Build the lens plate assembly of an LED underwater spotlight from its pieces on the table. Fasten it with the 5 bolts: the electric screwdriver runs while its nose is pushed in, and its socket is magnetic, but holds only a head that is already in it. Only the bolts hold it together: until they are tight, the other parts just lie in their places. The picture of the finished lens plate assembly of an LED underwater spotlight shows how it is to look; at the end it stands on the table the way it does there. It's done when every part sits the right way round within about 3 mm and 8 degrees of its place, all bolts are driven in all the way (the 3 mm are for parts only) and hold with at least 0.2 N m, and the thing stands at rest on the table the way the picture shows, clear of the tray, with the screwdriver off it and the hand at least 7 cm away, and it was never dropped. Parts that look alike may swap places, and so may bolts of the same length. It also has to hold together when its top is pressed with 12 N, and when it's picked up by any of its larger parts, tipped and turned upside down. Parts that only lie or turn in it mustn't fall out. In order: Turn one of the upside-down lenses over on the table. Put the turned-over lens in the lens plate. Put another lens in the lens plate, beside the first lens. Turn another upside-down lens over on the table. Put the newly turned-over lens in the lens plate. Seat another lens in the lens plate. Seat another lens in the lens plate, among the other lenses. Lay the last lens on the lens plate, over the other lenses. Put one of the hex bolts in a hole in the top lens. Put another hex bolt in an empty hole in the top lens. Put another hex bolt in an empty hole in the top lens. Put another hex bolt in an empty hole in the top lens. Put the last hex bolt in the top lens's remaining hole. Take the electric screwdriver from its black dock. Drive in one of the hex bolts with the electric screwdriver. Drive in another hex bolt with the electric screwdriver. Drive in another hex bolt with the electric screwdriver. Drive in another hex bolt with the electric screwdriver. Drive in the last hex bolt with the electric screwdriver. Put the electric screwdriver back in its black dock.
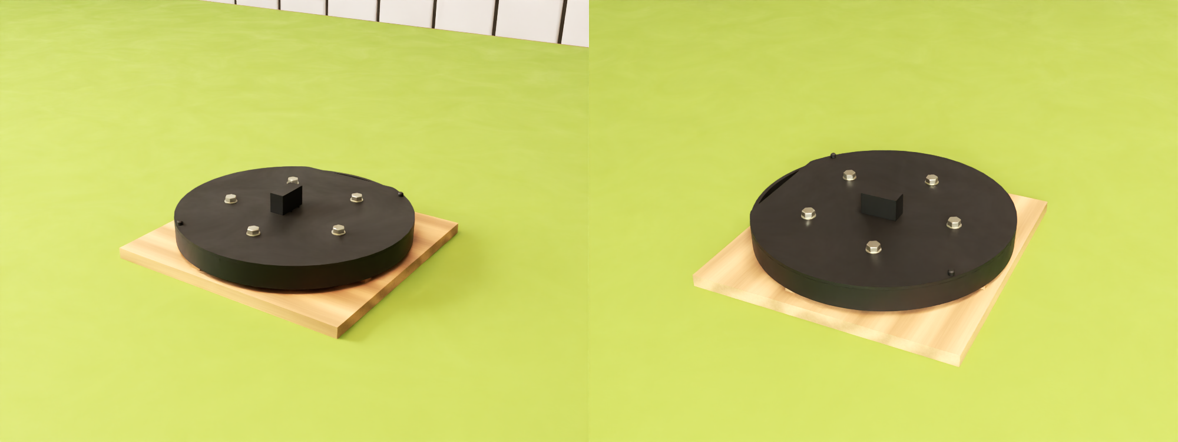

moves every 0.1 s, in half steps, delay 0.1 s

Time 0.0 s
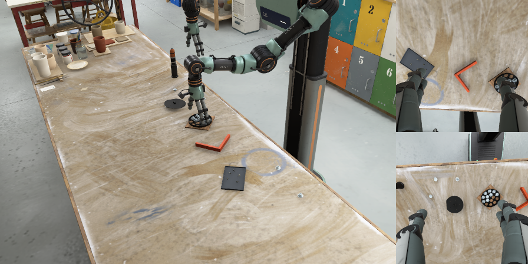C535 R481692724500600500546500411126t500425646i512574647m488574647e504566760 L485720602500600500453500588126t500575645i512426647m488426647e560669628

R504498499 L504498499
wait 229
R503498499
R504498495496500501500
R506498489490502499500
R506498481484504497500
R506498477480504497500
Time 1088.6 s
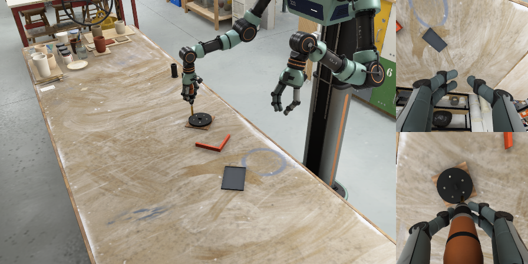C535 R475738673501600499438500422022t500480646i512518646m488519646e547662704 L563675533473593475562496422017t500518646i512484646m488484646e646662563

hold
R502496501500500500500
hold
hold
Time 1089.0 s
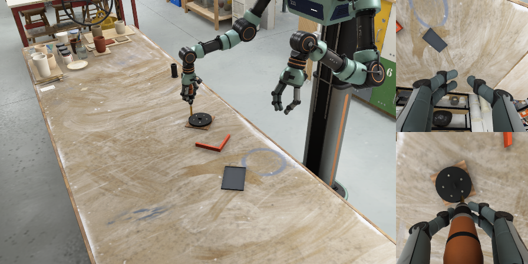C535 R474738673500600500438500422022t500479646i512518646m488519646e547662703 L563675533473593474562496422017t500518646i512484646m488484646e646662563

hold
R503496503
hold
hold
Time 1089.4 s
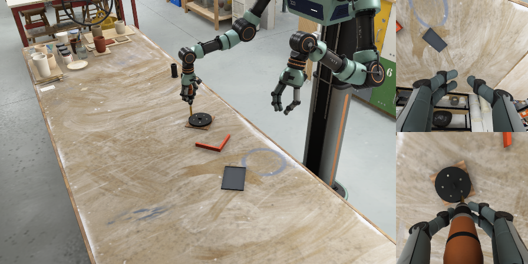C535 R474738673500600500438500421022t500479646i512518646m488519646e546662703 L563675533473593474562496422017t500518646i512484646m488484646e646662563

hold
hold
hold
hold
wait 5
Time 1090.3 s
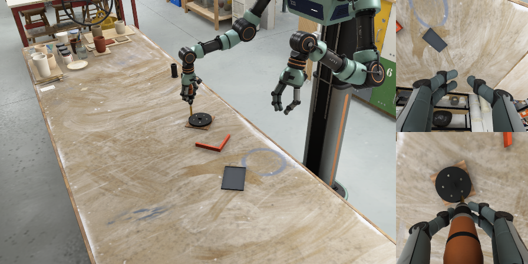C535 R474738673500600500438500422022t500479646i512518646m488519646e546662703 L563675533473593474562496422017t500518646i512484646m488484646e646662563

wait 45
R504498499
R510502495
R514506490
R516506490
R513506494
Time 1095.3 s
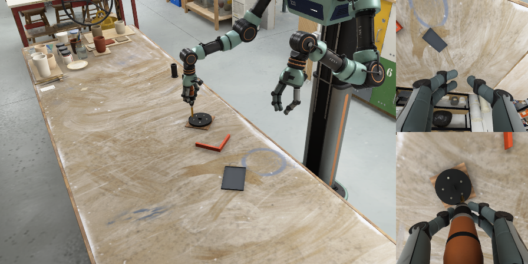C535 R476739671500600500438500421022t500479646i512518646m488519646e547662702 L563675533473593474562496422017t500518646i512484646m488484646e646662563

R508508496
R504508499
R502506501
R502504501
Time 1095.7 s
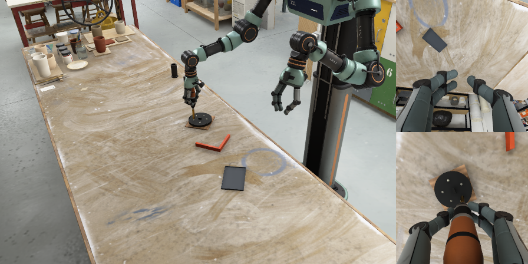C535 R477742670500600500438500422022t500479646i512518646m488519646e548663702 L563675533473593474562496422017t500518646i512484646m488484646e646662563

R500502500
R502502501
hold
R502498501
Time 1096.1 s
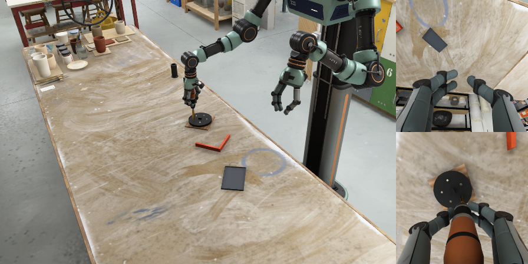C535 R477743670500600500438500422022t500479646i512518646m488519646e548662701 L563675533473593474562496422017t500518646i512484646m488484646e646662563

hold
R501500503
R501500503
R501502503
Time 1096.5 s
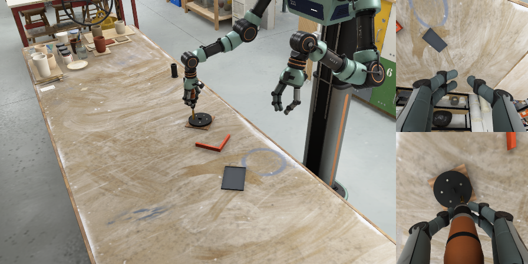C535 R477743670500600500438500421022t500479646i512518646m488519646e547662701 L563675533473593474562496422017t500518646i512484646m488484646e646662563

hold
R501504503
R501506503
R503508503
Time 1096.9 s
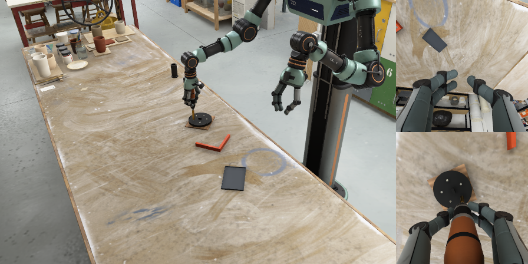C535 R477743670500600500438500422022t500479646i512518646m488519646e547662701 L563675533473593474562496422017t500518646i512484646m488484646e646662563

R503508503
R503510503
R501510503
hold
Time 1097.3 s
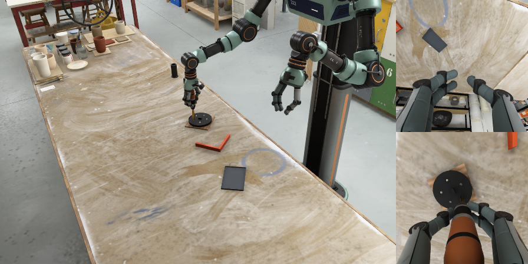C535 R477744670500600500438500422022t500480646i512518646m488519646e547661701 L563675533473593474562496422017t500518646i512484646m488484646e646662563

R504508501
hold
R503508503
hold
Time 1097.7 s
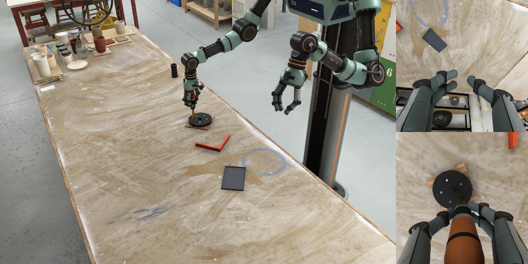C535 R477744670500600500438500422022t500480646i512518646m488519646e546661700 L563675533473593474562496422017t500518646i512484646m488484646e645662563

hold
hold
R503508503
hold
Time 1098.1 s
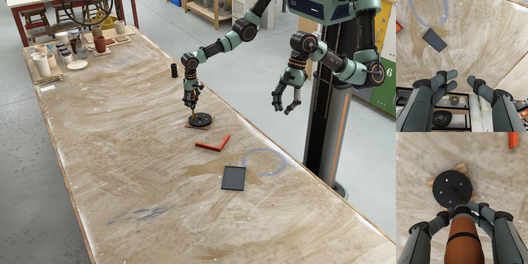C535 R477745670500600500438500421022t500480646i512518646m488519646e546661700 L563675533473593474562496422017t500518646i512484646m488484646e645662563

hold
hold
hold
hold
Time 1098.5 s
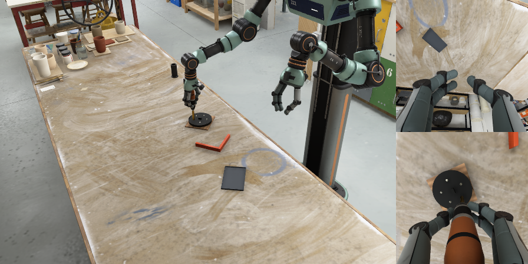C535 R477745670500600500438500421022t500480646i512518646m488519646e546661700 L563675533473593474562496422017t500518646i512484646m488484646e645662563

R504506501
hold
hold
hold
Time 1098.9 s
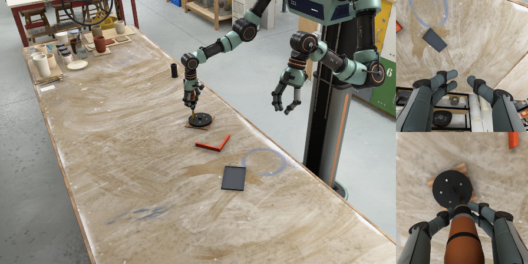C535 R477745670500600500438500421022t500480646i512518646m488519646e546661700 L563675533473593474562496422017t500518646i512484646m488484646e645662563

hold
R504508501
hold
hold
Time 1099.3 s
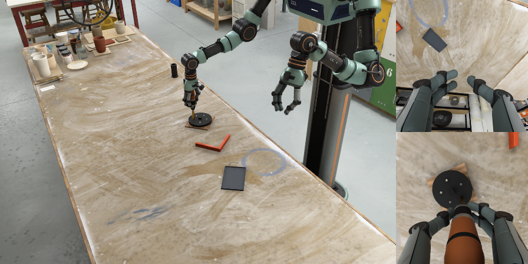C535 R477745670500600500438500421022t500480646i512518646m488519646e546661700 L563675533473593474562496422017t500518646i512484646m488484646e645662563

hold
hold
hold
hold
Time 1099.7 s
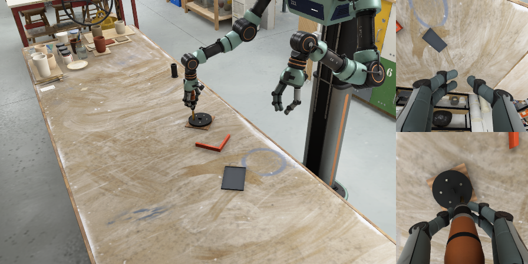C535 R477745670500600500438500421022t500480646i512518646m488519646e546661700 L563675533473593474562496422017t500518646i512484646m488484646e645662563

hold
hold
hold
hold
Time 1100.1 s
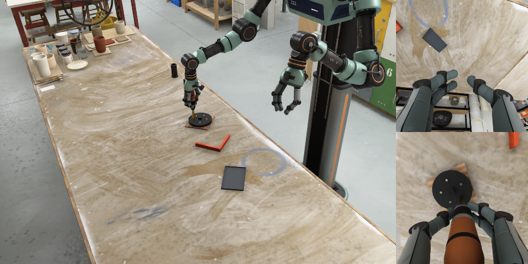C535 R477745670500600500438500421022t500479646i512518646m488519646e546661700 L563675533473593474562496422017t500518646i512484646m488484646e645662563

hold
hold
hold
hold
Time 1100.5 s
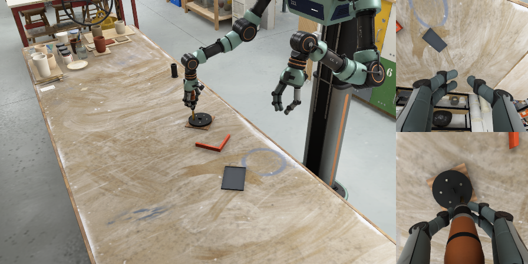C535 R477745670500600500438500421022t500479646i512518646m488519646e546661700 L563675533473593474562496422017t500518646i512484646m488484646e645662563

hold
hold
hold
hold
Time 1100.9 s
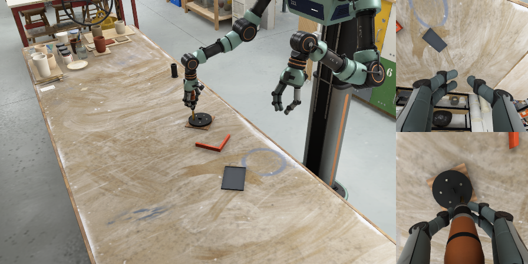C535 R477745670500600500438500421022t500479646i512518646m488519646e546661700 L563675533473593474562496422017t500518646i512484646m488484646e645662563

R503504503498500499500
R504496508494500500500
R503492516487500500500
R504496525478500501500
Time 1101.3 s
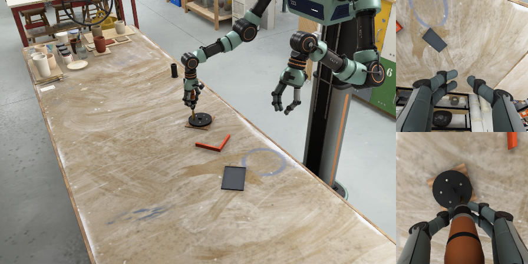C535 R477744671500600498438498422022t500479646i512518646m488519646e547662701 L563675533473593474562496422017t500518646i512484646m488484646e645662563

R505500531472500501500
R503500535468500502500
R503502535468500502500
R504506533468500502500
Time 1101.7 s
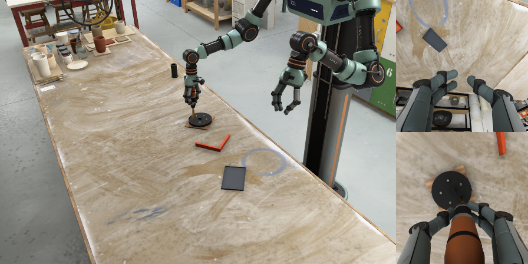C535 R477744676499598479438482424022t500480646i512518646m488519646e550665712 L563675533473593474562496422017t500518646i512484646m488484646e646662563

R505508529470500503500
R504506527474500502500
R502504520483500501500
R501500511491500501500
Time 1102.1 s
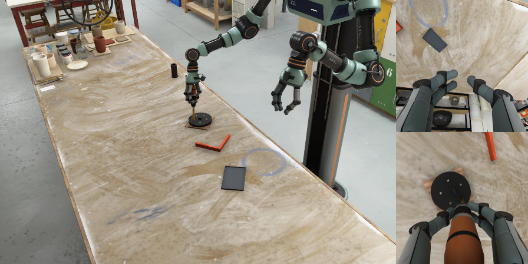C535 R478746681498592460438467428022t500480646i512518646m488519646e552666723 L563675533473593474562496422017t500518646i512484646m488484646e646662563

R501496503
R502492501500500500500
R502490501
hold
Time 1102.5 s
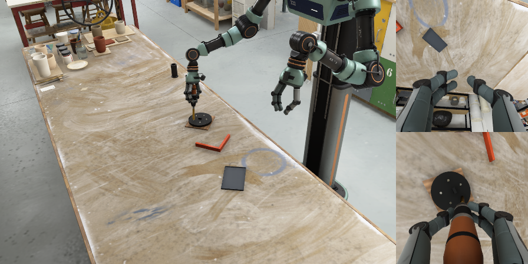C535 R478746682497591458438466429022t500480646i512518646m488519646e552666725 L563675533473593474562496422017t500518646i512484646m488484646e646662563

hold
hold
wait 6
R503494499503500499500
R502490494506500500500
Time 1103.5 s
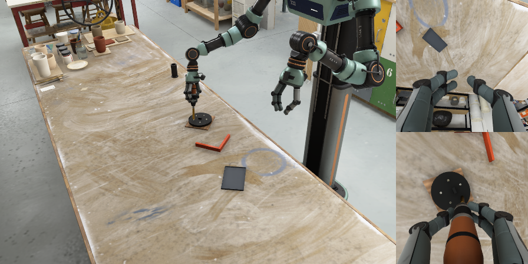C535 R478745682497591458438466429022t500480646i512518646m488519646e552666725 L563675533473593474562496422017t500518646i512484646m488484646e646662563

R500484487513500500500
R502482486515500499500
R501478484517500499500
R503480484517500499500
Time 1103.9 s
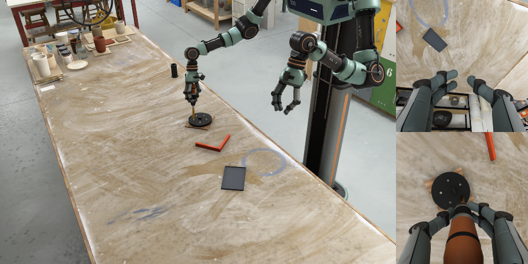C535 R477743680498594465438471427022t500480646i512518646m488519646e552666722 L563675533473593474562496422017t500518646i512484646m488484646e646662563

R501478484519500500500
R512480483522500499500
R529480482523500499500
R549484480526500498500
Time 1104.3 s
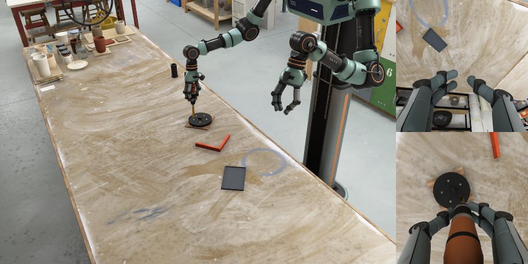C535 R478740677499598478438482424022t500480646i512518646m488519646e552666716 L563675533473593474562496422017t500518646i512484646m488484646e646662563

R562488478528500499500
R559490482524500497500
R544496489515500499500
R523498495509500499500
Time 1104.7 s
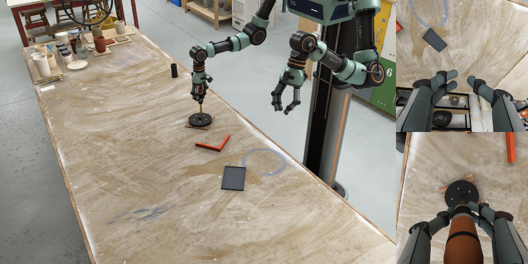C535 R489738673500600496438497422022t500480646i512518646m488519646e561670709 L563675533473593474562496422017t500518646i512484646m488484646e646662563

R511500499
hold
R501498503
hold
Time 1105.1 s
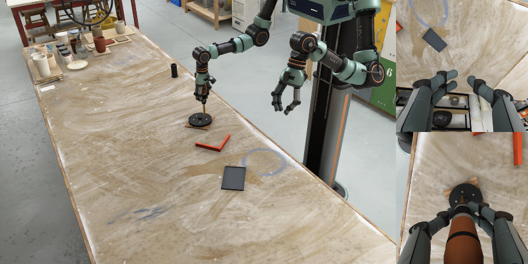C535 R492738672500600500438500422022t500480646i512518646m488519646e563671707 L563675533473593474562496422017t500518646i512484646m488484646e646662563

hold
hold
hold
hold
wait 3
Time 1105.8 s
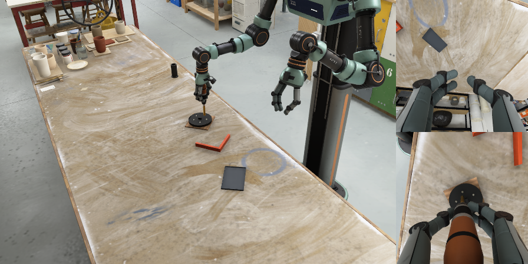C535 R492738672500600500438500422022t500480646i512518646m488519646e563671707 L563675533473593474562496422017t500518646i512484646m488484646e646662563

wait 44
R504500493506500502500
R508502484511500504500
R510504476515500505500
R511504474518500504500
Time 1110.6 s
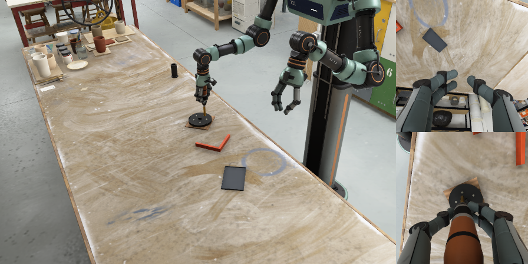C535 R492739670499600505438503422022t500480646i512518646m488519646e563671704 L563675533473593474562496422017t500518646i512484646m488484646e646662563

R513504475518500504500
R512502477518500504500
R513504479518500504500
R511504478517500506500
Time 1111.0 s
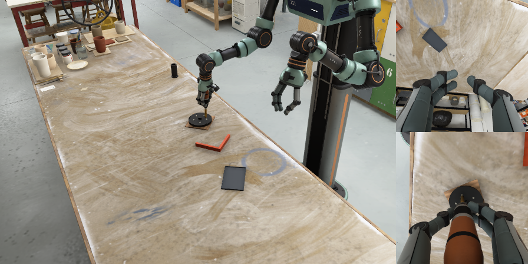C535 R494740665496598518438512423022t500480646i512518646m488519646e565669695 L563675533473593474562496422017t500518646i512484646m488484646e646662563

R507504485511500504500
R505506497
R503506505
hold
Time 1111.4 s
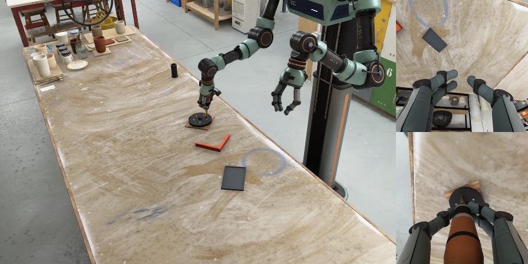C535 R496742663495597525437516424022t500480646i512518646m488519646e565667689 L563675533473593474562496422017t500518646i512484646m488484646e646662563

R501498504
hold
hold
hold
hold
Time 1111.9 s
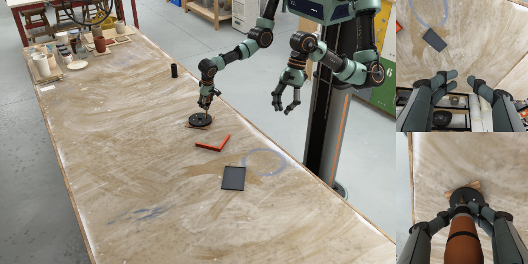C535 R495743663495597525437516424022t500480646i512518646m488519646e565668690 L563675533473593474562496422017t500518646i512484646m488484646e646662563

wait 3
R502498501
hold
R502500501
R501502503
R501502503
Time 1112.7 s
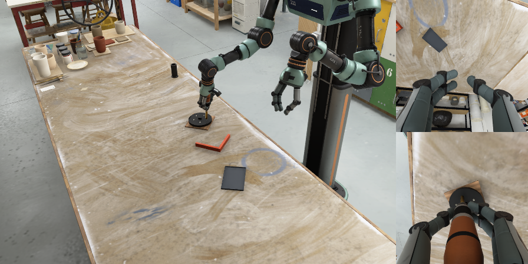C535 R495743663495597525437516424022t500480646i512518646m488519646e565667690 L563675533473593474562496422017t500518646i512484646m488484646e646662563

R501502503
R501502503
R503504505
R501506504
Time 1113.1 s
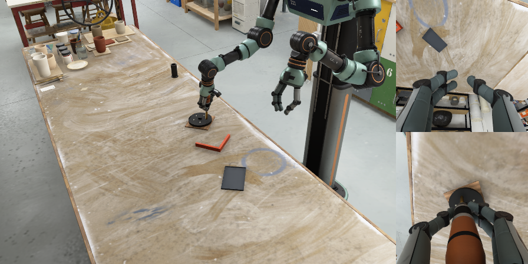C535 R495744663495597525437516424022t500480646i512518646m488519646e564667690 L563675533473593474562496422017t500518646i512484646m488484646e646662563

hold
R501506504
R502506507
R502506507
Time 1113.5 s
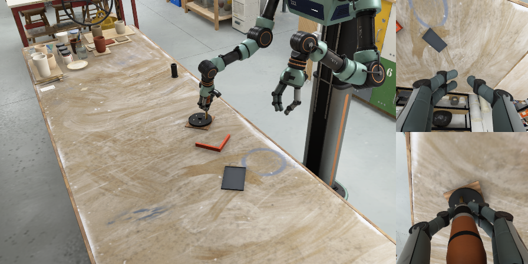C535 R495744663495597525437516424022t500480646i512518646m488519646e564667689 L563675533473593474562496422017t500518646i512484646m488484646e646662563

R502506507
hold
R503506505
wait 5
R503504505
R504500506
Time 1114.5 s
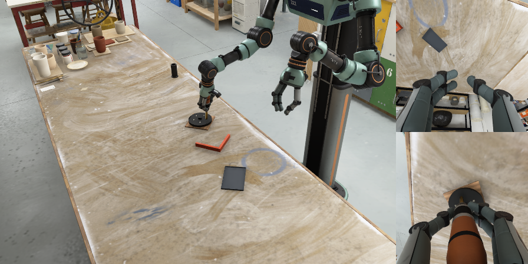C535 R495744663495597525437516424022t500480646i512518646m488519646e564667689 L563675533473593474562496422017t500518646i512484646m488484646e645662563

R504498506
R502498507498500499500
R499496515488500498500
R498496525480500496500i500481492
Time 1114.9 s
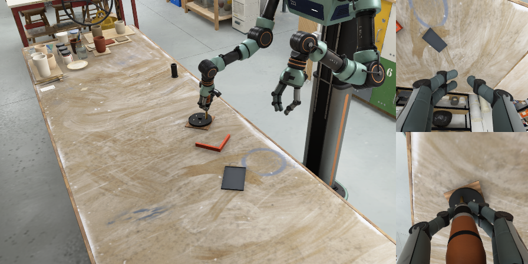C535 R495744663495597524437515424022t500480646i512519646m488519646e564667690 L563675533473593474562496422017t500518646i512484646m488484646e645662563

R497494528477500494500
R497496528477500494500
R496498530476500496500
R496500526478500495500
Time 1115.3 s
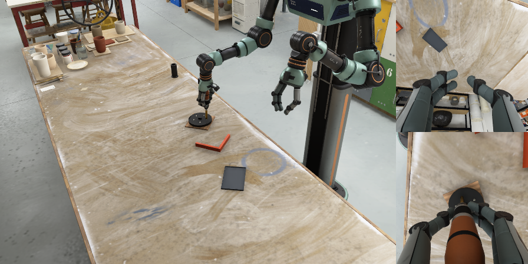C535 R495743668498600508437505422022t500480646i512518646m488519646e565670699 L563675533473593474562496422017t500518646i512484646m488484646e646662563

R499502516486500498500
R498500506
hold
R502502501
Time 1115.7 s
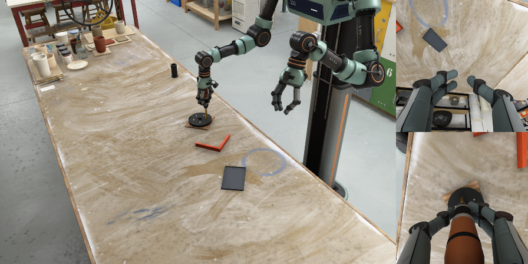C535 R494743671500600499438499422022t500480646i512518646m488519646e565671706 L563675533473593474562496422017t500518646i512484646m488484646e646662563

R501506503
R501508503
R501508503
R502508501
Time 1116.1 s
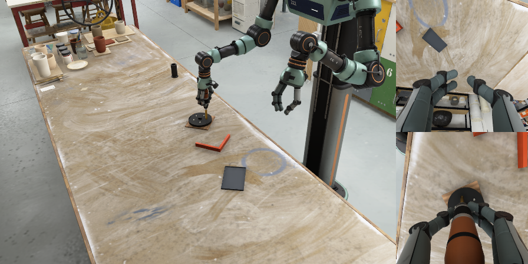C535 R494744670499600499438499422022t500480646i512518646m488519646e564671706 L563675533473593474562496422017t500518646i512484646m488484646e645662563

R502508501
hold
R501508503
hold
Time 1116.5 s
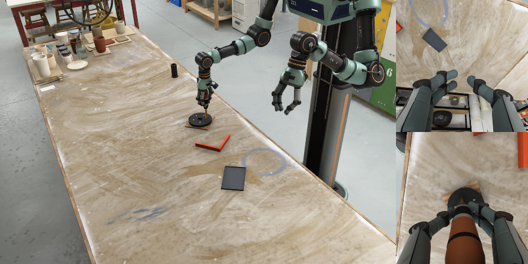C535 R494744670499600500438499422021t500480646i512518646m488519646e564671705 L563675533473593474562496422017t500518646i512484646m488484646e645662563

hold
hold
hold
R504506501
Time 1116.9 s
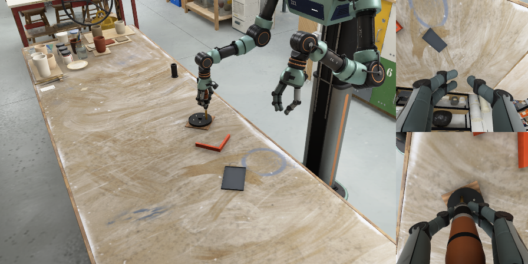C535 R494744670499600499438499422021t500480646i512518646m488519646e564671705 L563675533473593474562496422017t500518646i512484646m488484646e645662563

hold
R501508503
R501508503
hold
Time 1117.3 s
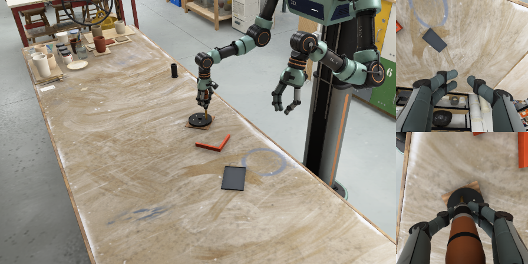C535 R494745670499600500438499422021t500480646i512518646m488519646e564671705 L563675533473593474562496422017t500518646i512484646m488484646e645662563

hold
R503508503
hold
hold
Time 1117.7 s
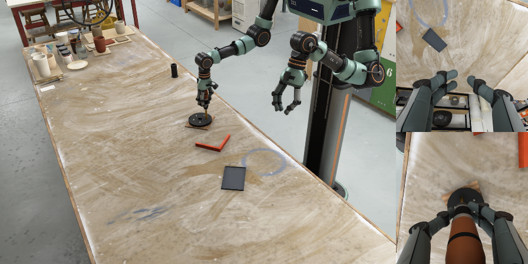C535 R494745670499600500438499422021t500480646i512518646m488519646e564671705 L563675533473593474562496422017t500518646i512484646m488484646e645662563

hold
R501508503
hold
hold
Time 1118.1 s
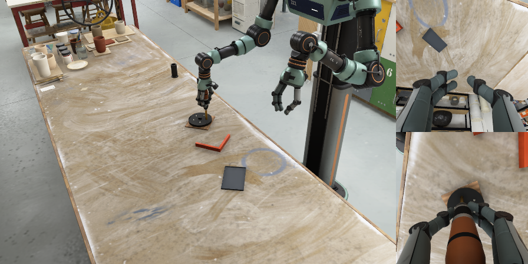C535 R494745670499600500438499422021t500480646i512518646m488519646e564671705 L563675533473593474562496422017t500518646i512484646m488484646e645662563

R504508501
hold
hold
hold
